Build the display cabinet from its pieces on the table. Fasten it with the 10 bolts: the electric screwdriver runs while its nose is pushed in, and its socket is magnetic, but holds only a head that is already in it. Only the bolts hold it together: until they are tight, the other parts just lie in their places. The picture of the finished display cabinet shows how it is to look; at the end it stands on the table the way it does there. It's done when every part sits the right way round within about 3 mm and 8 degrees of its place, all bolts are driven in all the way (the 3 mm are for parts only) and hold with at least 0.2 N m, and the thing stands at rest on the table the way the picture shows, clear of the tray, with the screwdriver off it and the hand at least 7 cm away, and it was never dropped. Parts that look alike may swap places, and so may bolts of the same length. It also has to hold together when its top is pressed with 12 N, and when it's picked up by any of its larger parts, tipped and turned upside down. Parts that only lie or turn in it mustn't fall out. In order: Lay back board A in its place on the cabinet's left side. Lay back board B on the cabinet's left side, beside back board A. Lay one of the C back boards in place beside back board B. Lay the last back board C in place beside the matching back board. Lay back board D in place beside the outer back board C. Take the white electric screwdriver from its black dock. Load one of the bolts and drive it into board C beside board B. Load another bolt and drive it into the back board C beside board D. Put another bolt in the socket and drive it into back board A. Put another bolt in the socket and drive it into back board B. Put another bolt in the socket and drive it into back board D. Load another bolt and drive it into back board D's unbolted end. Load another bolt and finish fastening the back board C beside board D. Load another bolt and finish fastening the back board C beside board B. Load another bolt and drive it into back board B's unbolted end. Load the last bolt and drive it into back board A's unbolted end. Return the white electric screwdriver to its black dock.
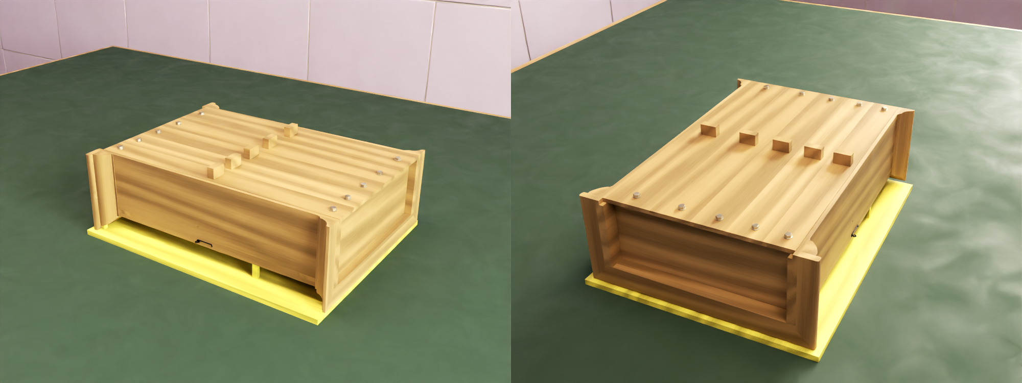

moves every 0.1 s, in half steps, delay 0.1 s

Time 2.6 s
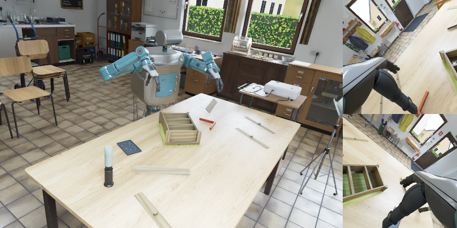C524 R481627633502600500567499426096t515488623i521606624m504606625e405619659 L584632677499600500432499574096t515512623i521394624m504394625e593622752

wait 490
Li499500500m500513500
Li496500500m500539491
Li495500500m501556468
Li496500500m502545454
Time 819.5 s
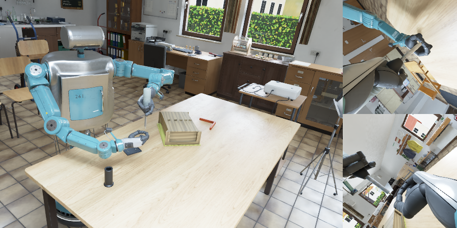C524 R479656539548480585587498451000t517540606i519550607m507544566e369656533 L489624530546530417587468537000t537435602i519466573m505466572e501610648

R426498436479504512500 L557522569507458498500
R414494442471506518500e391482422 L558522574507456498500
R409488455466510520500 L558520574508456501500t497494497
R407488461463510522500 L558518572508454501500
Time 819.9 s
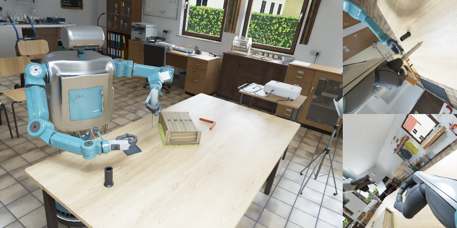C524 R463656526553501585585499447000t517540606i519550607m507544566e346653518 L502629546569532436572465560000t537435602i519466573m505466572e500610661

R407490463463508524500 L561520571508454501500
R408494466465508524500e398410439 L565520572508454501500
R408496467465510524500 L564522574508454502500t497493496
R407494469464510526500 L562522573508454502500
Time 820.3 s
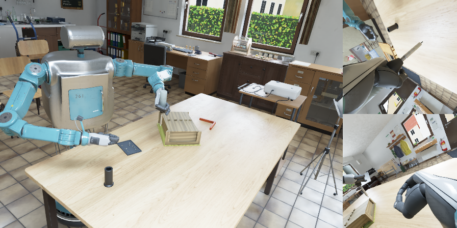C524 R443656518557533576580498440000t517540606i519550607m507544566e323635505 L517634563587535464548461578000t537435602i519466573m505466572e499610668

R407492469466508527500 L563522571510454503500m502492480
R410494466468508527500 L568524569509454505500
R410500466467510529500 L570526569507454504500
R411500471467510531500 L571526574507456504500
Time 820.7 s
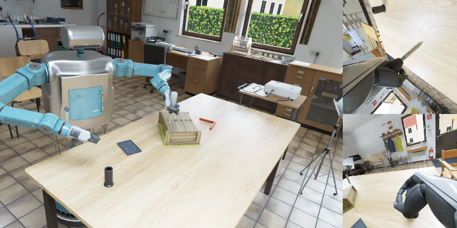C524 R423656511553561559576498435000t517540606i519550607m507544566e306617504 L532639579593538497520457588000t537435602i519466573m506466572e497611672

R411500471467510531500 L570524576507456504500
R414498467467510531500 L571524574506454506500
R417496464469510532500 L570524569504454506500m501492480e501496498
R417494464470508532500 L569520567504456506500t497493495
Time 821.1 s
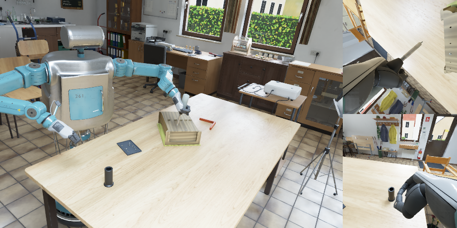C524 R403657503540584537571498429000t517540606i519550607m507544566e293610509 L547645597587540530491453588000t537435602i519466573m506466572e497611673

R415496464470508532500 L569516567504456506500
R414498466470510534500 L569520567504456508500
R416498468472510533500 L569522565502458507500
R423500472475508530500 L558530555503464505500
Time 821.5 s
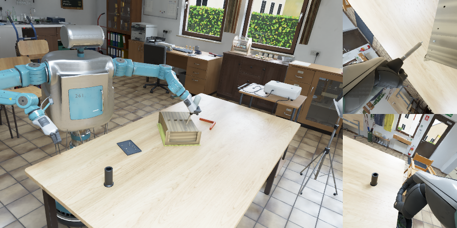C524 R383657495520597515565498424000t517540606i519550607m507544566e285606514 L562649613571541557465450579000t537434601i519466573m506466572e498612670

R436500477479506525500 L541534543501474504500
R453500482485506520500 L520536521501486504500t497494497
R468500487491504514500 L506530508499496502500
L498516499
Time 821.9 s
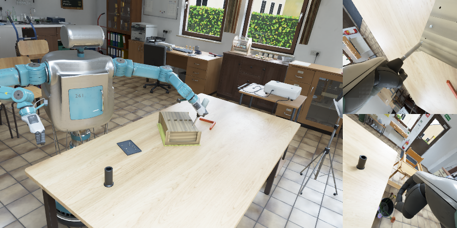C524 R370657490504600501562499421000t517540606i519550607m507544566e281605517 L569657621559542569454447571000t537434601i519466573m506466572e498614667

R496500499 Li501491479
hold
L499500497497500501500
hold
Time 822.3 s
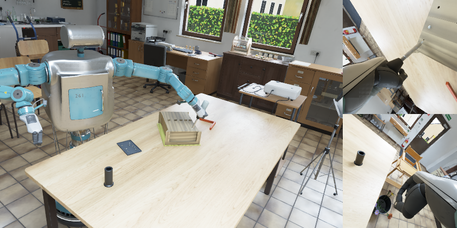C524 R369657490502600500562499421000t517540606i519550607m507544566e281605517 L569658621559542569454448572000t536435602i519466573m506466572e498614668

L500498500
hold
Li502491479m500492480
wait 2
Lm501492480
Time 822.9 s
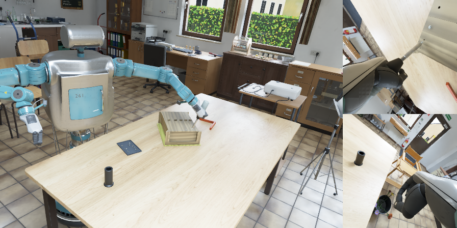C524 R369657490502600501562499421000t517540606i519550607m507544566e281605517 L569658621559543569454448572000t536435602i519466573m505466572e498614668

hold
hold
hold
L498498499497500501500
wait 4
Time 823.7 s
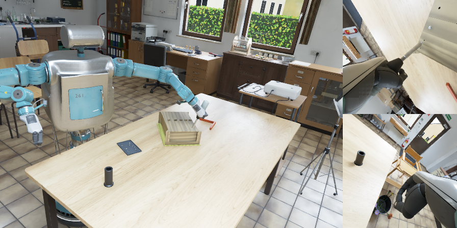C524 R369657490502600501562499421000t517540606i519550607m507544566e281605517 L569658621559543568454449572000t536435602i519466573m505466572e498614668

hold
hold
hold
Lt498494497m502492480
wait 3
Lm501492480
hold
hold
Lt497494496
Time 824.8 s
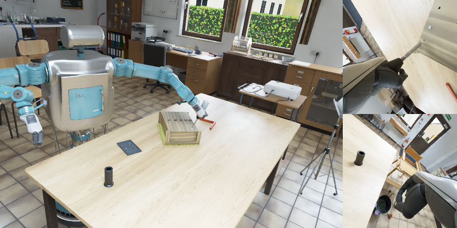C524 R369657490502600501562499421000t517540606i519550607m507544566e281605517 L569658621559543568454449572000t537435602i519466573m506466572e498614668

hold
hold
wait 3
L498500499
L496502499
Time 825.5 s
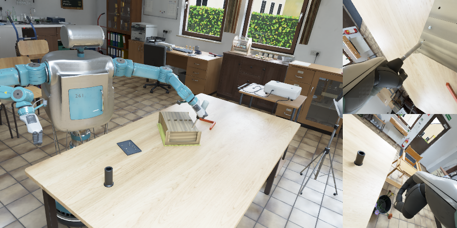C524 R369657490502600501562499421000t517540606i519550607m507544566e281605517 L569659621559543568454449572000t537435602i519466573m506466572e498614668

L494504498
L496504499
L497504501
hold
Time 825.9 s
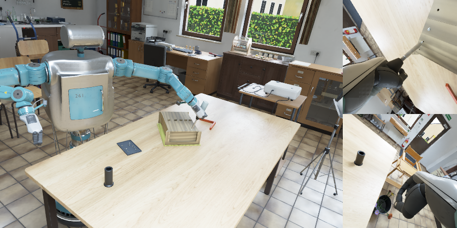C524 R369657490502600501562499421000t517540606i519550607m507544566e281605517 L568660621559543568454449572000t537435602i519466573m506466572e498615668

L497502501
L498502499
L498502499m500492480
hold
